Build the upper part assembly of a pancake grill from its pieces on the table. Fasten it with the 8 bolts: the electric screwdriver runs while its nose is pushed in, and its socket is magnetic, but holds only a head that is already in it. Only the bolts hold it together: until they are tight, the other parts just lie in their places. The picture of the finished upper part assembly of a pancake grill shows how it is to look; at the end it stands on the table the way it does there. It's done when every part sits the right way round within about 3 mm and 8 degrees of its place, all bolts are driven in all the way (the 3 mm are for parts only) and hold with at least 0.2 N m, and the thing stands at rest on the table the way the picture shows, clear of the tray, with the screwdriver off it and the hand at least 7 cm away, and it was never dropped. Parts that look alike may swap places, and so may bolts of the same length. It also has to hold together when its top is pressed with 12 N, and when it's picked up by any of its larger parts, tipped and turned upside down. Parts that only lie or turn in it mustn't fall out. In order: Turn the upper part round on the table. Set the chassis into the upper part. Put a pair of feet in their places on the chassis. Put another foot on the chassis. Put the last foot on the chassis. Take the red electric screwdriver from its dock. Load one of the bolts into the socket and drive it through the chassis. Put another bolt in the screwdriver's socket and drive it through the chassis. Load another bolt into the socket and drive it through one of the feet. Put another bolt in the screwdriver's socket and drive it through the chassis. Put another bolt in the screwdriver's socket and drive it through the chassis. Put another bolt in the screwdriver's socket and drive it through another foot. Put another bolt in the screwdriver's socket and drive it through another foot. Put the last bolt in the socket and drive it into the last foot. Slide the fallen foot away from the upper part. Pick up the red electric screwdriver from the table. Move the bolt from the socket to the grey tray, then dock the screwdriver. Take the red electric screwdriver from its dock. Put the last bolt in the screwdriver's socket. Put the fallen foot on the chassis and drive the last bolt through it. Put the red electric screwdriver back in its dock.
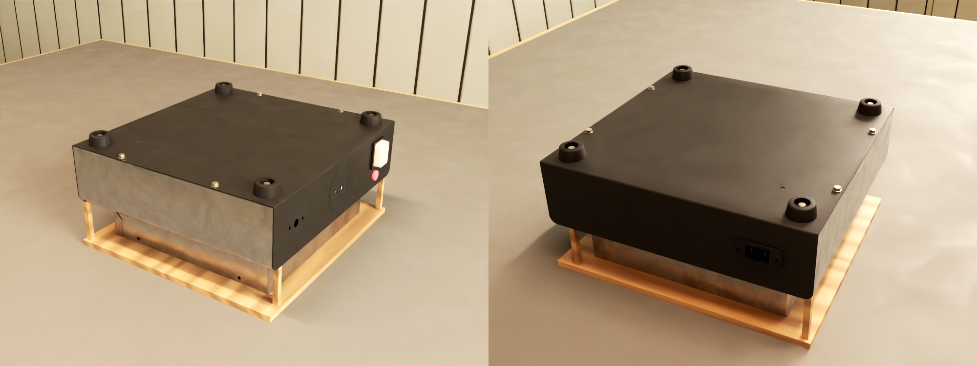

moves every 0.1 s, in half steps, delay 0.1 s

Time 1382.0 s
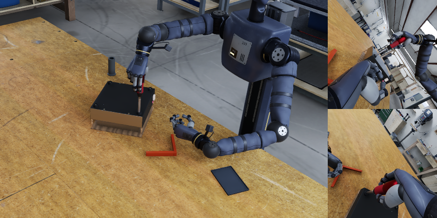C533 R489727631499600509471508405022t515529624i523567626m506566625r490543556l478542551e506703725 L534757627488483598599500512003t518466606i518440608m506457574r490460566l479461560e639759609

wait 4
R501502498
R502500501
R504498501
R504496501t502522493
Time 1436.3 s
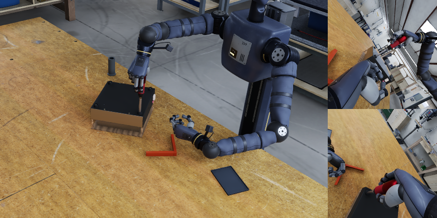C533 R490726631500599515471514405022t515530624i523567625m506568625r490543556l478542551e507700722 L534757627488483598599500512003t518466606i518440608m506457574r490460566l479461560e639759609

hold
hold
hold
hold
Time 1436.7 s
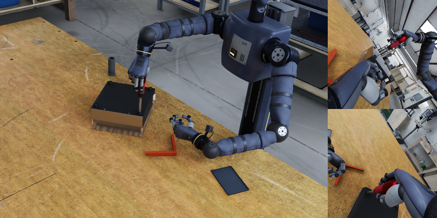C533 R490726631500599515471514405022t515530624i523567625m506568625r490543556l478542551e507700722 L534757627488483598599500512003t518466606i518440608m506457574r490460566l479461560e639759609

hold
hold
hold
hold
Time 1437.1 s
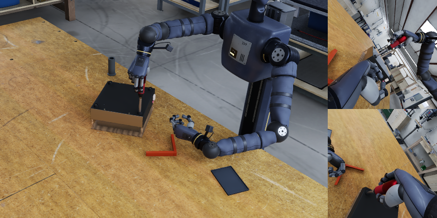C533 R490726631500599515471514405022t515530624i523567625m506568625r490543556l478542551e507700722 L534757627488483598599500512003t518466606i518440608m506457574r490460566l479461560e639759609

hold
hold
hold
hold
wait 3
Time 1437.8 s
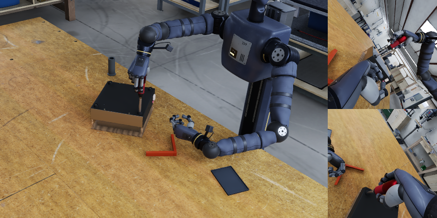C533 R490726631500599515471514405022t515530624i523567625m506568625r490543556l478542551e507700722 L534757627488483598599500512003t518466606i518440608m506457574r490460566l479461560e639759609

hold
hold
hold
hold
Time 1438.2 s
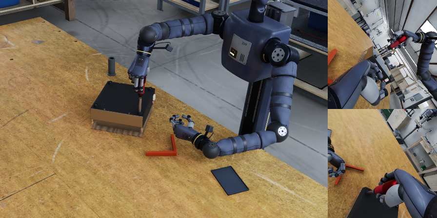C533 R490726631500599515471514405022t515530624i523567625m506568625r490543556l478542551e507700722 L534757627488483598599500512003t518466606i518440608m506457574r490460566l479461560e639759609

hold
hold
hold
hold
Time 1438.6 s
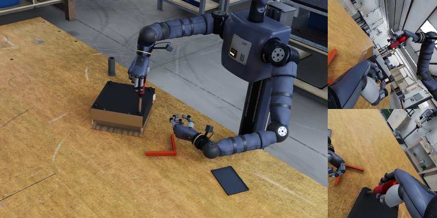C533 R490726631500599515471514405022t515530624i523567625m506568625r490543556l478542551e507700722 L534757627488483598599500512003t518466606i518440608m506457574r490460566l479461560e639759609

hold
hold
hold
hold
hold
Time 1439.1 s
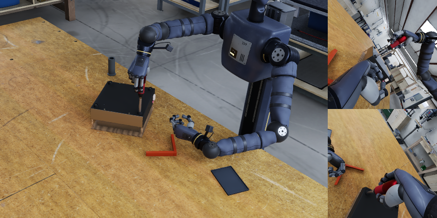C533 R490726631500599515471514405022t515530624i523567625m506568625r490543556l478542551e507700722 L534757627488483598599500512003t518466606i518440608m506457574r490460566l479461560e639759609

R501498502502500499500
Rt501519493
R501498502502492501500t502530487i497480493m500482492
R501498502502482501500t503532486i497479493m499481492
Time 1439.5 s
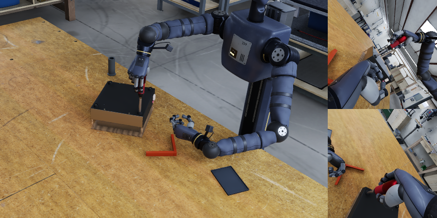C533 R490726631501599515471515405022t515531624i523567625m506568625r490543556l478542551e507700721 L534757627488483598599500512003t518466606i518440608m506457574r490460566l479461560e639759609

R501498502502476499500
R501498502502474499500
R501498504502474501500m500481492
R501498504500474500500
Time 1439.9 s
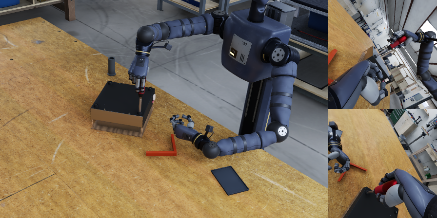C533 R491726631498599516486515402021t515531624i523567625m505567625r490543556l478542551e507700721 L534757627488483598599500512003t518466606i518440608m506457574r490460566l479461560e639759609

R499498504501474498500
R499498504502472501500
R499498504502472501500t502532486
R501498504502474501500
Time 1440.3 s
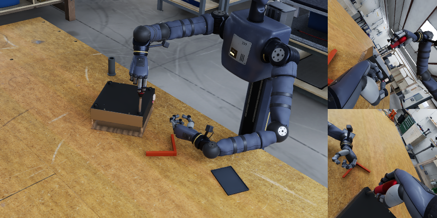C533 R491726631495599514506515401021t516531624i523567625m505567625r490543556l478542551e508700720 L534757627488483598599500512003t518466606i518440608m506457574r490460566l479461560e639759609

R499498504502474501500t502531486
R499498504502474501500
R499498504502474501500
R499498504502474501500
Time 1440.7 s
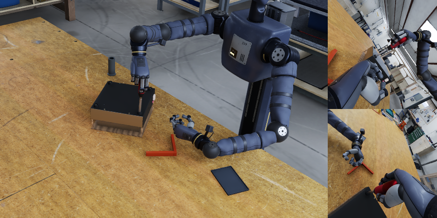C533 R491726631492599513525515404021t515531624i523567625m505567625r490543556l478542551e509700718 L534757627488483598599500512003t518466606i518440608m506457574r490460566l479461560e639759609

R499498504502474501500
R499498504502474501500
R499498504502480501500
Rt501531487
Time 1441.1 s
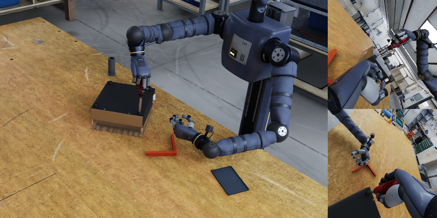C533 R491726631490599512543515411021t515531624i523567625m505567625r490543556l478542551e510699715 L534757627488483598599500512003t518466606i518440608m506457574r490460566l479461560e639759609

hold
hold
Rt501530487i498480493
Rm501482492
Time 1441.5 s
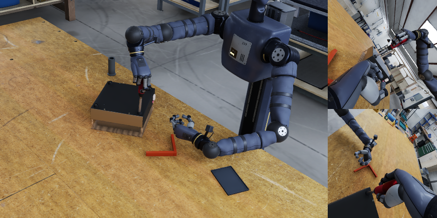C533 R491726631490599511547515413021t515531624i523567625m505567625r490543556l478542551e511699714 L534757627488483598599500512003t518466606i518440608m506457574r490460566l479461560e639759609

hold
hold
hold
Rt501529487
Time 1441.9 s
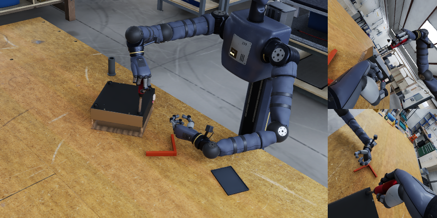C533 R491726631490599511547515413021t515531624i523567625m506567625r490543556l478542551e511699714 L534757627488483598599500512003t518466606i518440608m506457574r490460566l479461560e639759609

hold
hold
Rt502530487
hold
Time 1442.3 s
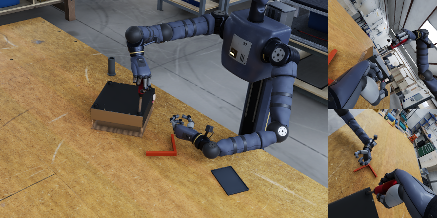C533 R491726631490599511547515413021t515531624i523567625m507567625r490543556l478542551e511699714 L534757627488483598599500512003t518466606i518440608m506457574r490460566l479461560e639759609

Rt502531487
hold
hold
hold
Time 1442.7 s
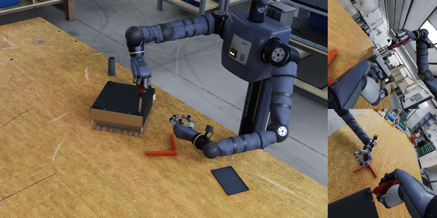C533 R491726631490599511547515413021t515531624i523567625m507567625r490543556l478542551e511699714 L534757627488483598599500512003t518466606i518440608m506457574r490460566l479461560e639759609

hold
hold
hold
hold
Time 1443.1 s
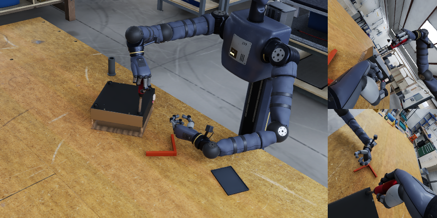C533 R491726631490599511547515413021t515531624i523567625m507567625r490543556l478542551e511699714 L534757627488483598599500512003t518466606i518440608m506457574r490460566l479461560e639759609

Ri498480493
hold
hold
hold
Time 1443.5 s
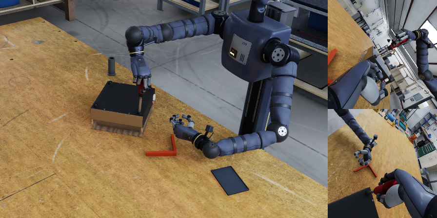C533 R491726631490599511547515413021t515531624i524567625m507568625r490543556l478542551e511699714 L534757627488483598599500512003t518466606i518440608m506457574r490460566l479461560e639759609

Rt503530487i497481493
hold
hold
hold
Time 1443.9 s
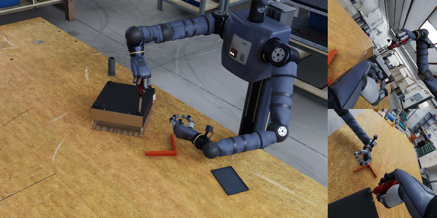C533 R491726631490599511547515413021t515531624i524566625m507568625r490543556l478542551e511699714 L534757627488483598599500512003t518466606i518440608m506457574r490460566l479461560e639759609

hold
hold
hold
hold
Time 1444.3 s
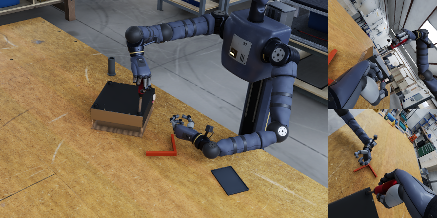C533 R491726631490599511547515413021t515531624i524566625m507568625r490543556l478542551e511699714 L534757627488483598599500512003t518466606i518440608m506457574r490460566l479461560e639759609

hold
hold
Rt504530487
hold
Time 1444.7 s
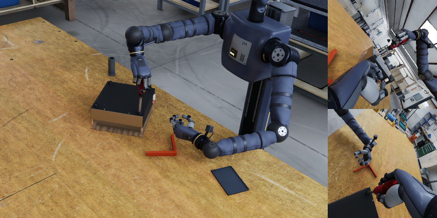C533 R491726631490599511547515413021t515531624i524566625m507568625r490543556l478542551e511699714 L534757627488483598599500512003t518466606i518440608m506457574r490460566l479461560e639759609

hold
hold
hold
hold
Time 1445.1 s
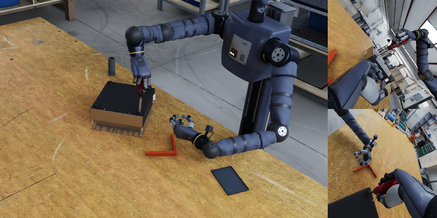C533 R491726631490599511547515413021t515531624i524566625m507567625r490543556l478542551e511699714 L534757627488483598599500512003t518466606i518440608m506457574r490460566l479461560e639759609

hold
hold
hold
hold
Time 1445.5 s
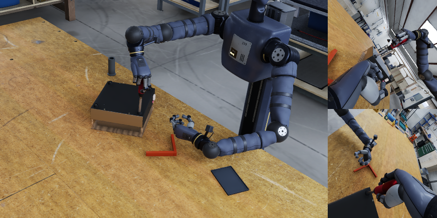C533 R491726631490599511547515413021t515531624i524566625m507567625r490543556l478542551e511699714 L534757627488483598599500512003t518466606i518440608m506457574r490460566l479461560e639759609

hold
hold
Rt504531487
hold
hold
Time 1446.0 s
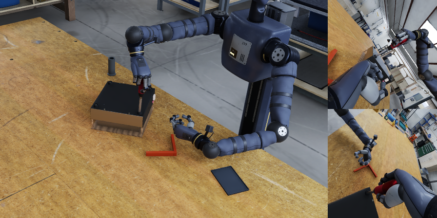C533 R491726631490599511547515413021t515531624i524567625m507567625r490543556l478542551e511699714 L534757627488483598599500512003t518466606i518440608m506457574r490460566l479461560e639759609

hold
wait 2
R499498502504500501500t505530487
R502498501505500504500
R502498501
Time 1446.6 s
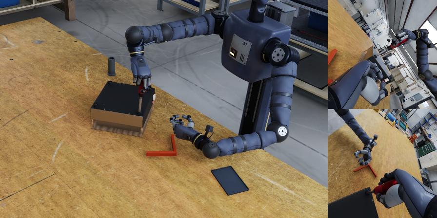C533 R491726631489599511547515413021t516531624i524567625m507567625r490543556l478542551e511698714 L534757627488483598599500512003t518466606i518440608m506457574r490460566l479461560e639759609

Rt504531487
R499498502504502501500
hold
hold
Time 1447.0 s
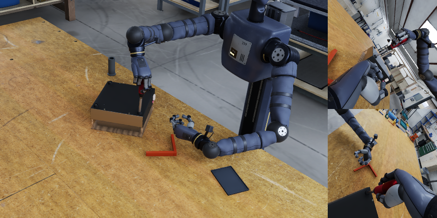C533 R491726631488599512546516413021t516531624i524567625m507567625r490543556l478542551e511698713 L534757627488483598599500512003t518466606i518440608m506457574r490460566l479461560e639759609

hold
hold
hold
hold
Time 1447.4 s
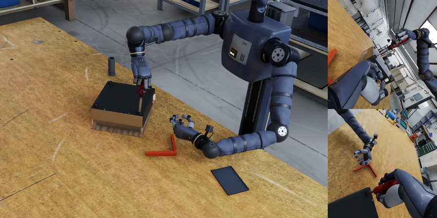C533 R491726631488599512546517413021t516531624i524567625m507567625r490543556l478542551e511698713 L534757627488483598599500512003t518466606i518440608m506457574r490460566l479461560e639759609

hold
R499500504t503526490i497484495m499484494
Rt501511497i499493499m499493498
Rt500499500i500501500m500501500
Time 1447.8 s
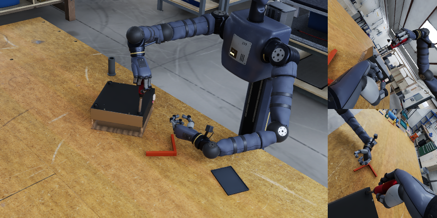C533 R491726631488599512546517413022t516531624i524567625m507567625r490543556l478542551e511698713 L534757627488483598599500512003t518466606i518440608m506457574r490460566l479461560e639759609

Rt500498500i500502500m500502500
R499500502t500497500i500503500m501503500
Rt500496500i500503500m501503500
Rt500492500i500505500m500505500r500499504l500499503
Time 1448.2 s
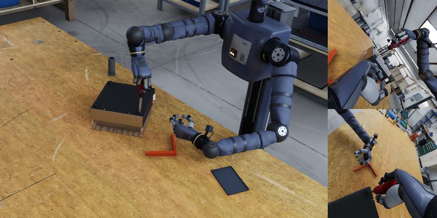C533 R491726631488598513546517413028t516528624i524570626m507571625r490543556l478542551e511698713 L534757627488483598599500512003t518466606i518440608m506457574r490460566l479461560e639759609

Rt499492500m499505500
Rt499493500i499501500m499502500r500498507l501498506
Rt499495500m500498500
Rr500500503l500500503
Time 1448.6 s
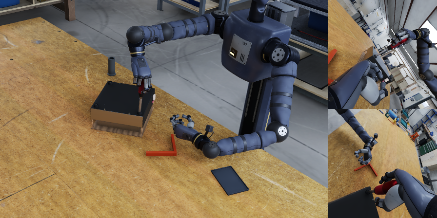C533 R491726631488598514546518413041t515519624i524574626m506575625r490541561l479540556e511698713 L534757627488483598599500512003t518466606i518440608m506457574r490460566l479461560e639759609

Ri500499500m500498500r500500502l500500502
Rt500501501r500500502l500500502
R500498500t500503501
R500496500t500504500r500500502
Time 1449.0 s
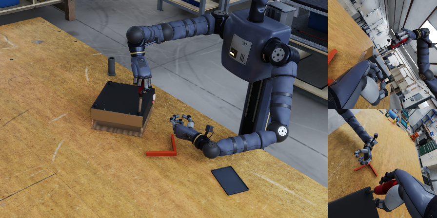C533 R491726631488598514546518413040t515517624i524573626m507573625r490541564l479539559e511698713 L534757627488483598599500512003t518466606i518440608m506457574r490460566l479461560e639759609

R500496500499512502500r500499501l500500501
R502498501499528502500
R501500502498538501500
R500500500498538501500
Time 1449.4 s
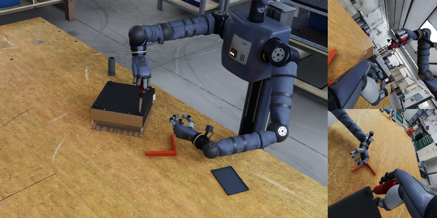C533 R491726631489598515534518408037t515521624i524573626m506573625r490540566l479539560e510698715 L534757627488483598599500512003t518466606i518440608m506457574r490460566l479461560e639759609

R500500500498538501500
R502500501498538501500e490502522
R500500500497538503500 Le498500499
R500500500497538503500
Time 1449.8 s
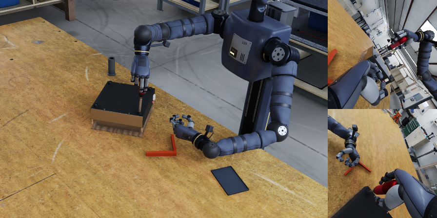C533 R491726631492598516506516402037t515521624i524573626m506573625r490540566l479539560e508700719 L534756627488483598599500513003t518466606i518440608m506457574r490460566l479461560e639759610

R500502500498538501500
R500498500498538501500e495492509
R502500501499538502500 Le498500499
R501498502499538502500
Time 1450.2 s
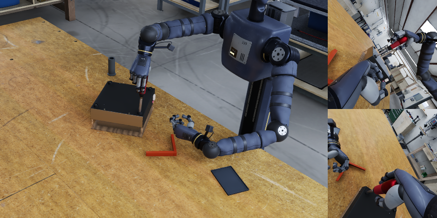C533 R491726631495599516478514404037t515521624i524573626m506573625r490540566l479539560e507700722 L534756627488483598599500513003t518466606i518440608m506457574r490460566l479461560e639759610

R502500501498540501500
R501498498497540503500e500490500
R500502500499538504500
R500500500499538502500
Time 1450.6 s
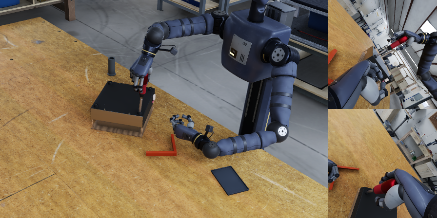C533 R491726631497599515450512414037t515521624i524573626m506573625r490540566l479539560e507700722 L534757627488483598599500512003t518466606i518440608m506457574r490460566l479461560e639759609

R500500500498538501500
R500500500498538501500
R500500500498538501500
R502500501499538502500
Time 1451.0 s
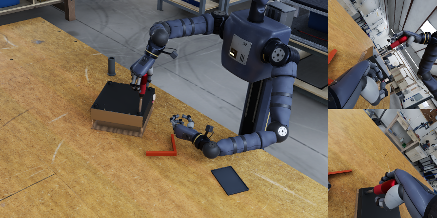C533 R492726631501599514428510431037t515521624i524573626m506573625r490540566l479539560e508699719 L534757627488483598599500512003t518466606i518440608m506457574r490460566l479461560e639760609

R502500501499538504500
R500500500497538503500
R500500500498538501500
R500500500499538502500
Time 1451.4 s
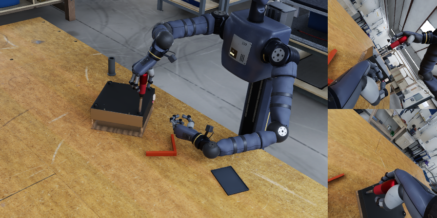C533 R492726631502599511411507454037t515521624i524573626m506573625r490540566l479539560e510698715 L534757627488483598599500512003t518466606i518440608m506457574r490460566l479461560e639760609

R501500498499538502500e515488477
R502500499498538501500
R500498500497538503500
R500500500499538502500e517488476
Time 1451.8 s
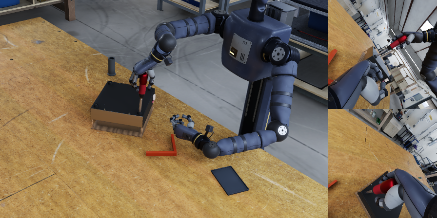C533 R492726631504600509402506481037t515521624i524573626m506573625r490540566l479539560e513696710 L534757627488483598599500513003t518466606i518440608m506457574r490460566l479461560e639759610

R500500500499538502500e519476476 Le501506496
R500500500499538502500e518474478
R500500500499538502500e521474477 Le501510496
R501498498497536503500e523468477
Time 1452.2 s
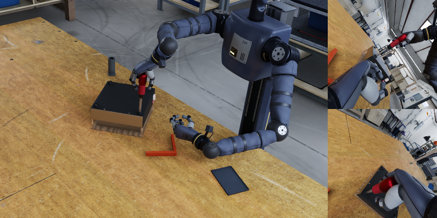C533 R492725630505600507401504510037t515521624i524573626m506573625r490540566l479539560e517693705 L534756627488483598599500512003t518466606i518440608m506457574r490460566l479461560e638759610

R500502500497538503500e525472476
R500498500498538501500e528470474
R502502501500524500500
R499504502500510500500e508490494
